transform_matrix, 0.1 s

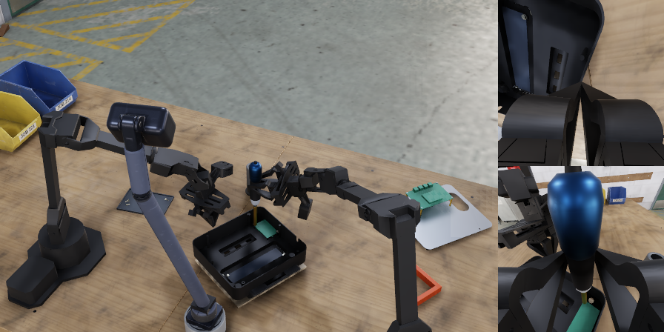R 338 21 193, -9 94 -32, 100 9 -2, 29. L 248 102 100, 12 -19 -97, 24 96 -16, 0. Camera -810 -521 1282, 70 34 -63, 42 -91 -2
right matrix: -0.012 0.996 -0.093 0.338 0.323 0.092 0.942 0.021 0.946 -0.018 -0.322 0.193; gripper: 0.029
left matrix: -0.962 0.245 0.123 0.248 0.219 0.957 -0.192 0.102 -0.165 -0.158 -0.974 0.100; gripper: 0.000

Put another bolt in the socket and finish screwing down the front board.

right matrix: -0.010 0.996 -0.093 0.339 0.330 0.092 0.940 0.022 0.944 -0.021 -0.329 0.192; gripper: 0.024
